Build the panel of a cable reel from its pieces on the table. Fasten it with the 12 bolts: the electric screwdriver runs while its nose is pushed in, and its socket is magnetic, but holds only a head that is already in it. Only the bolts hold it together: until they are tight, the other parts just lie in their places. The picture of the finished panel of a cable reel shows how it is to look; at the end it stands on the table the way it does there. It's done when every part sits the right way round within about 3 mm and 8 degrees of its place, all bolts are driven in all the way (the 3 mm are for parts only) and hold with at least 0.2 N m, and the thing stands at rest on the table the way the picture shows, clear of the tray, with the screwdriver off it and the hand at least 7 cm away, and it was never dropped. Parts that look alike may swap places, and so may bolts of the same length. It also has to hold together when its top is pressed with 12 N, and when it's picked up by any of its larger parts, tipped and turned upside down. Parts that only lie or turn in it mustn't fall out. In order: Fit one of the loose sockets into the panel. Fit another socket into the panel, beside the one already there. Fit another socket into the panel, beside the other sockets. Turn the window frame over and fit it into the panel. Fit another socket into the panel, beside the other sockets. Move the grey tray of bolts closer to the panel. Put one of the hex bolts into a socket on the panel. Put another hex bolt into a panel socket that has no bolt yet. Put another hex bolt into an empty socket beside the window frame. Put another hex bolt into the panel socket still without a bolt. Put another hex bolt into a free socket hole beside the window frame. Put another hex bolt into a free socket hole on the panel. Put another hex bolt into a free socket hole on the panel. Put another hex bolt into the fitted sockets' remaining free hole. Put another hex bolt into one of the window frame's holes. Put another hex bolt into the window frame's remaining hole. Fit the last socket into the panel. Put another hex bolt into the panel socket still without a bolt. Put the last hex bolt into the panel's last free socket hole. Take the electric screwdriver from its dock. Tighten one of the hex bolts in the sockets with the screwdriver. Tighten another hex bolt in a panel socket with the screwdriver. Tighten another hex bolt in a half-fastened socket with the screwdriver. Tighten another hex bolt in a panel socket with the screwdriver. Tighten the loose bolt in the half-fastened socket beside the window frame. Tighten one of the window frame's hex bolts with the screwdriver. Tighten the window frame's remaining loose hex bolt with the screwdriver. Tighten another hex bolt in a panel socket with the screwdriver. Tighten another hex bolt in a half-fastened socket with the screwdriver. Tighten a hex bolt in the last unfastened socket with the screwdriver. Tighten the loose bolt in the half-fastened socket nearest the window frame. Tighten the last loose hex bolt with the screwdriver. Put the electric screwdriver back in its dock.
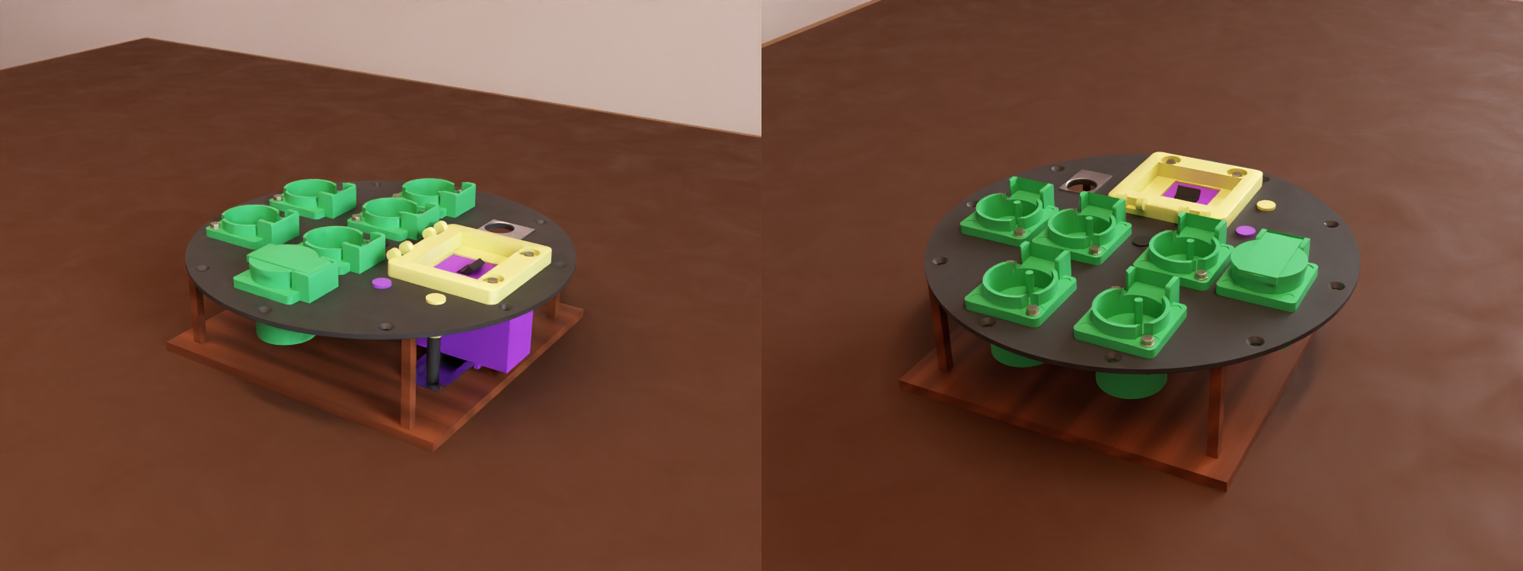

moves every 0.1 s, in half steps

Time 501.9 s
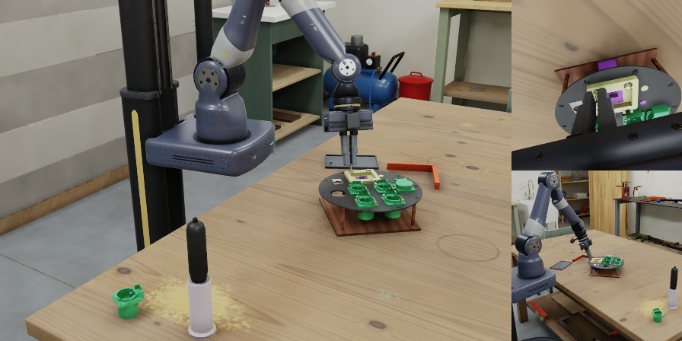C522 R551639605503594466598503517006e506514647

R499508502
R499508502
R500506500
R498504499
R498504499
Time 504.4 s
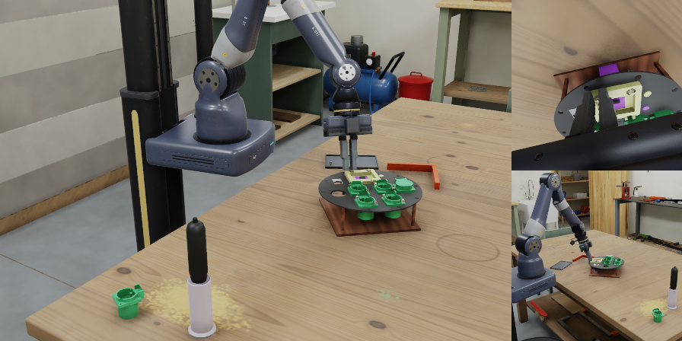C522 R551642606504594466598502517008e508515646

hold
hold
hold
hold
hold
hold
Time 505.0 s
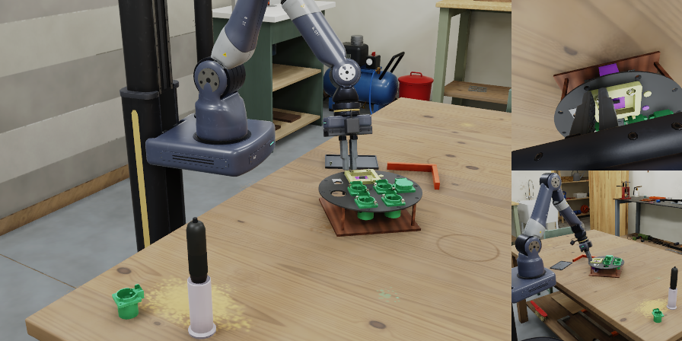C522 R551642606504594466598502517008e508515646

hold
hold
hold
hold
hold
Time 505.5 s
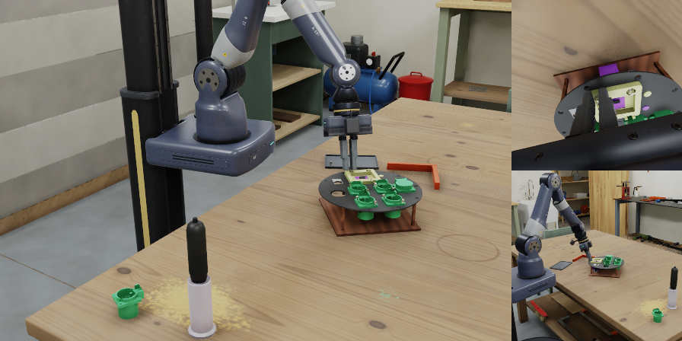C522 R551642606504594466598502517008e508515646

hold
hold
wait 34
R498498499
R492488494
R484474484500500500540
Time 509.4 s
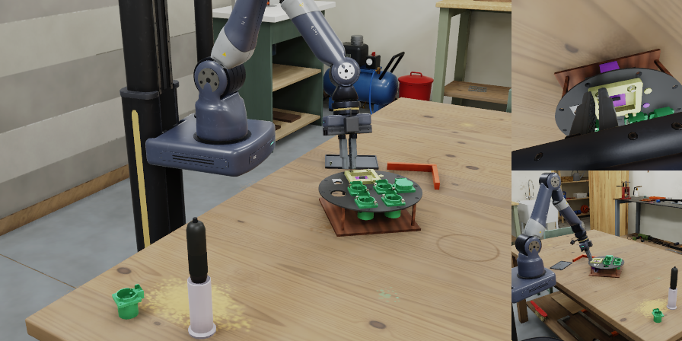C522 R550640605504594466598502517008e507514646

R466474463500498500540
R446480444498496499540
R433488430498494499540
R430494428498494499532
R428498427497494500500
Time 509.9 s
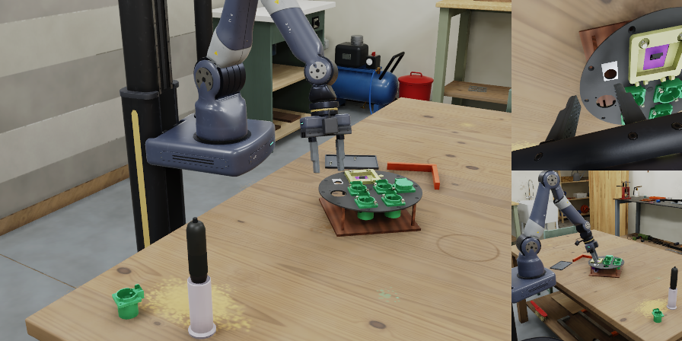C522 R534636588506594466598501522053e497511641

R427498425497494500500
R428498424497494500500
R428500424498494499500
R427500423498494499500
R428500424497494500500
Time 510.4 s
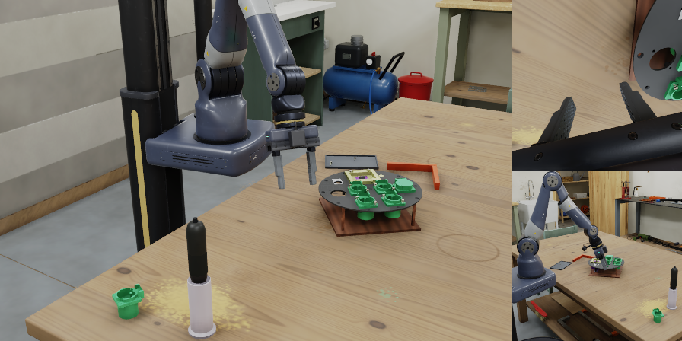C522 R515636567510593466596500528062e488512632

R431500426497494500500
R430498425497494500500
R427498425497494500500
R428498427497494500500
R428500427497494500500
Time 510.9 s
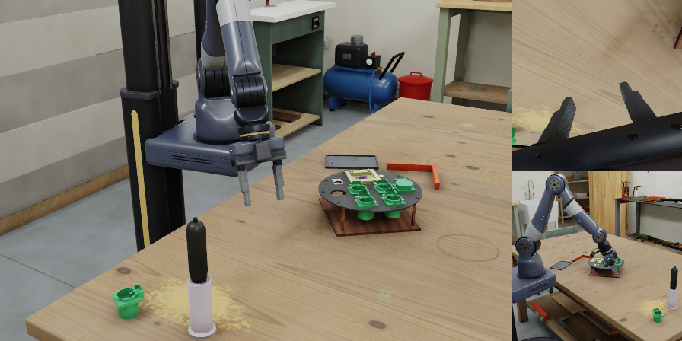C522 R496636547512593465594500533062e479516621

R427500425497494500500
R430500428497494500500
R428500427497494500500
R428500427497494497500
R427498425497494497500
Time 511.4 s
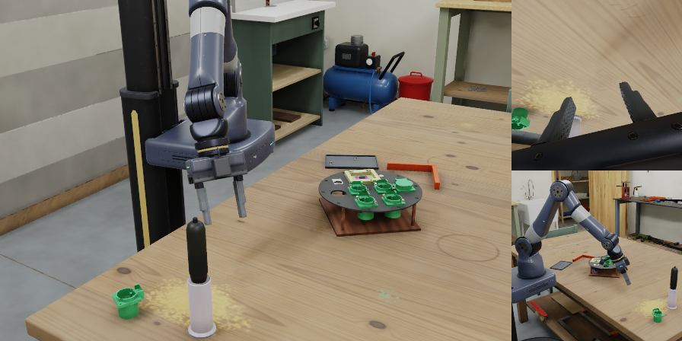C522 R476636527516592464592499539062e469523610

R427498425497496500500
R428500424497496500500
R430500425497494500500
R431498426497494500500
R431500426497494500500
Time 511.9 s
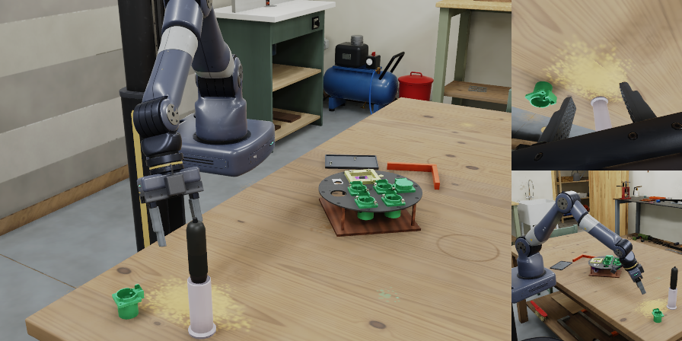C522 R457636506518591463590499544062e458535598

R430504428496494499500
R430510428496496499500
R436516433497496500500
R445524441497496500500
R458530454497496500500
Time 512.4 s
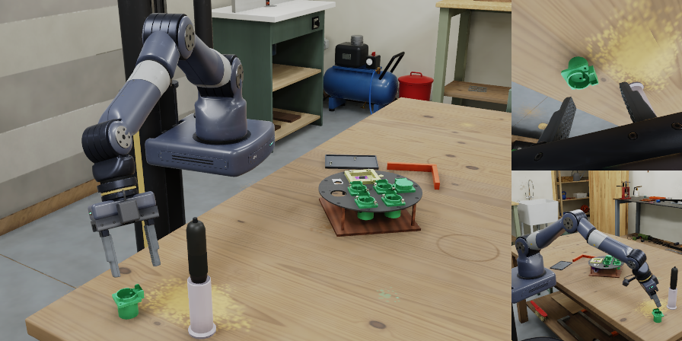C522 R440641488521590463588500548062e448555586

R475530471
R488528487
R495516496
R500504500
hold
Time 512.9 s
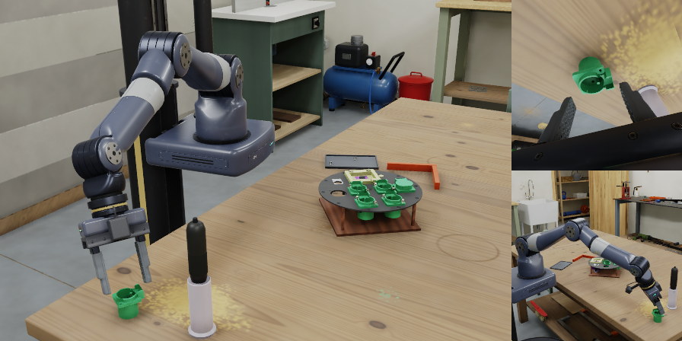C522 R437646485521590462588500548062e446563583

hold
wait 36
R502504501
R502514501498500499500
R500522503
R499520502
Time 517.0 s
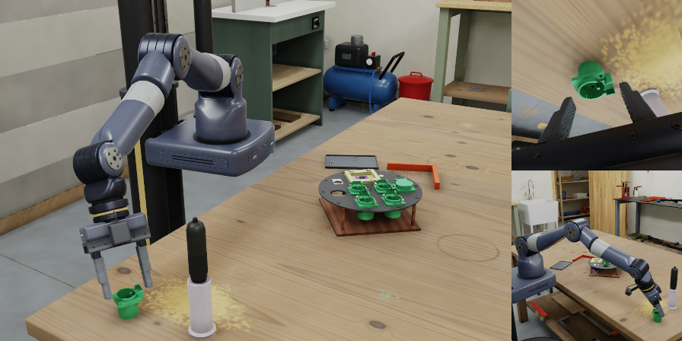C522 R437650485521590462587500548062e446565583

R502512501
R502504501
R502500501500500500460
R499498502500500500460
R500498503500500500460
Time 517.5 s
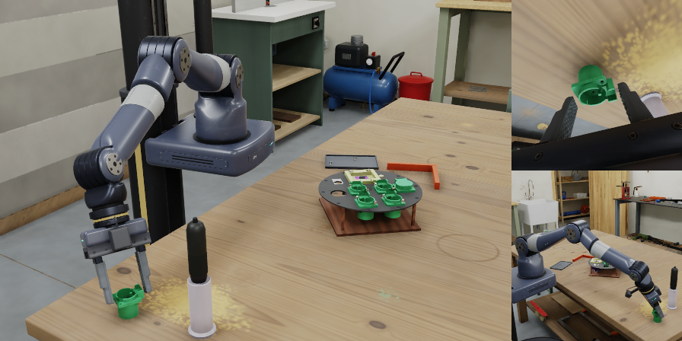C522 R437651485522590462587500548054e445566582

R500498503500500500460
R502498501499500502490
R502498501499500502490
R502498501500500500490
hold
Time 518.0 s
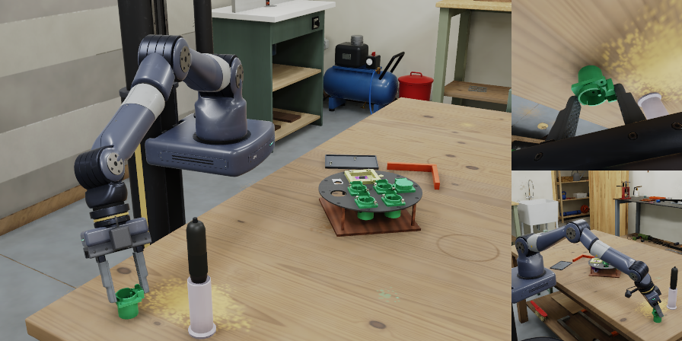C522 R437651485521590462587500548048e446565583

hold
hold
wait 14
R506490505500498500500
R514478514500496500500
R532470530502490501500
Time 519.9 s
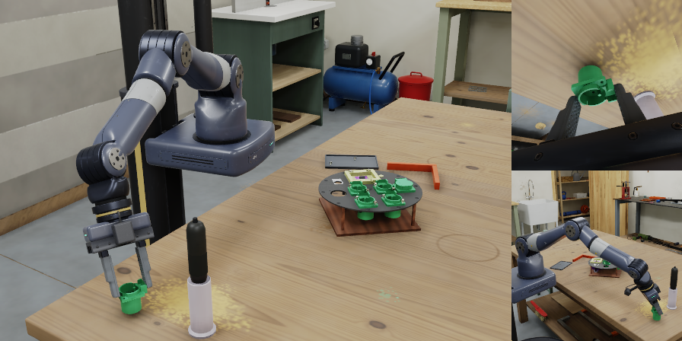C522 R439648487522590462586500550048e446563583

R552470547503482500500
R563474558503478500500
R569478564503476500500
R574482567504476498500
R574486567504476498500
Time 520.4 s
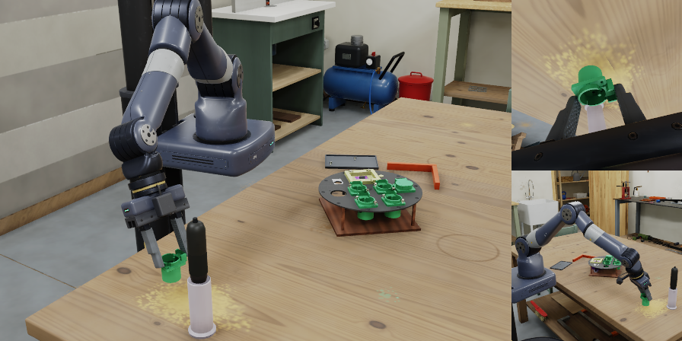C522 R457643503530591470574498567048e453546590

R574486567504474498500
R575486569503474497500
R574486567503476497500
R574486567501476496500
R574486567501476496500
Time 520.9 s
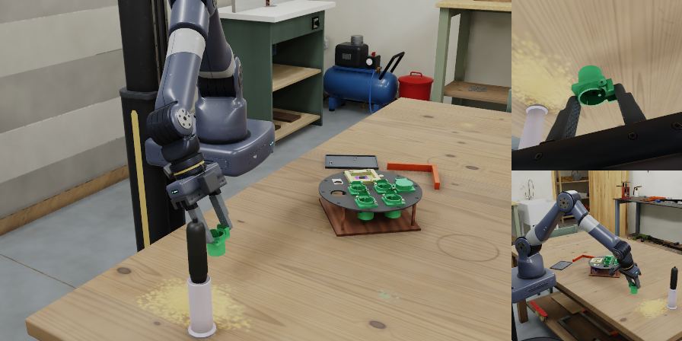C522 R478639521538590479556496583048e461534598

R574486565501476496500
R572486563501476496500
R572486563500476494500
R572486566498476493500
R574486567498474493500
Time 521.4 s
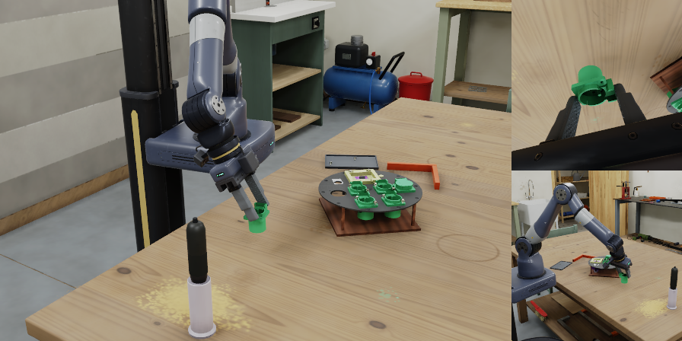C522 R497636539546588488536494593048e469526606

R574486567498476493500
R572486566498476493500
R571484568498476493500
R572484566498476493500
R574486565496478492500
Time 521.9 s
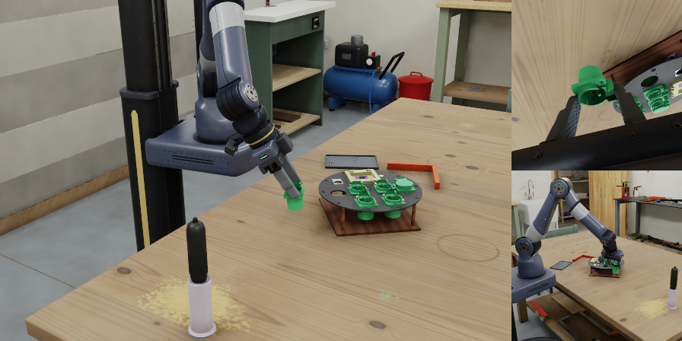C522 R517632557553585497514495599048e477520614

R572488566498478490500
R574488567498478490500
R571490565496478492500
R560492556496480492500
R548496546496484492500
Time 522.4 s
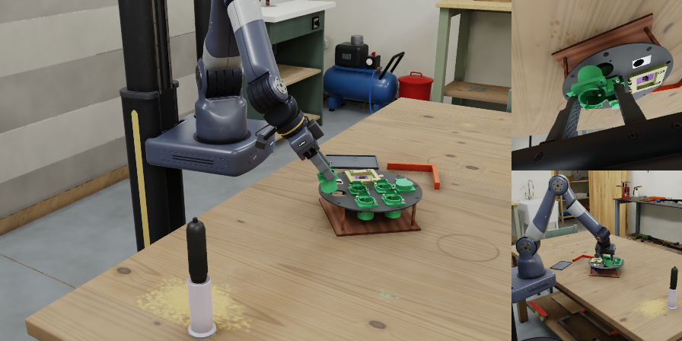C522 R536630573559580505494498600048e484517620

R536502535498488493500
R526506525498492496500
R514506514
hold
hold
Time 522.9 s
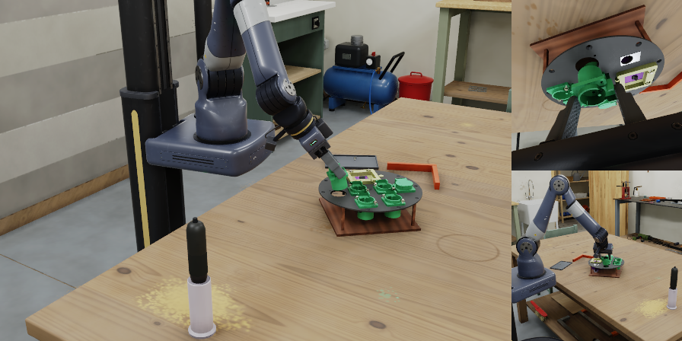C522 R541631578561579507489500599048e486517621

R498500499498500499500
hold
hold
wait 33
R500500500
R500504500501500498500
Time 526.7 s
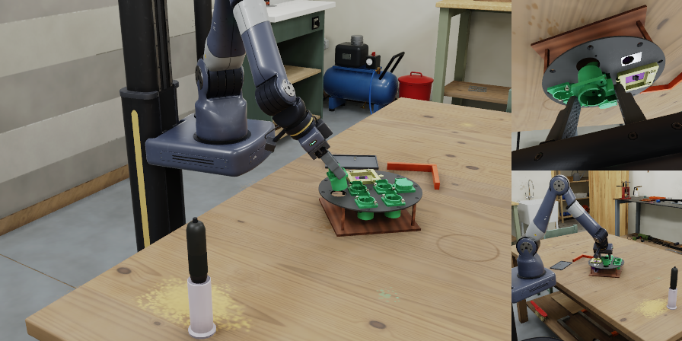C522 R541631578561579506489500599048e486517621

R500508500
R499510502
R499510502
R499508502
R499506502
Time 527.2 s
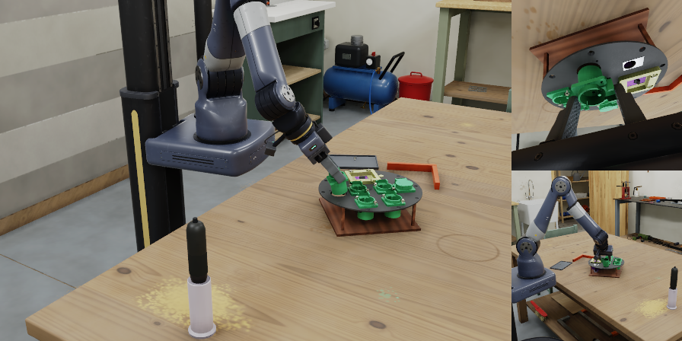C522 R541634578562578507489500599048e487519619

R497506500
R497504500500500503500
R497502500
R499500502499500507500
R502502501498500512500
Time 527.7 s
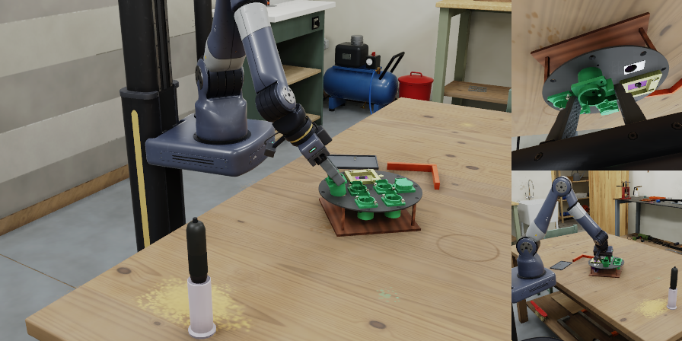C522 R540635578560580507489500599048e488519619

R504502501497500513500
R503502500498500512500
R502502501500500513500
R504506501498500514500
R504508501497500513500
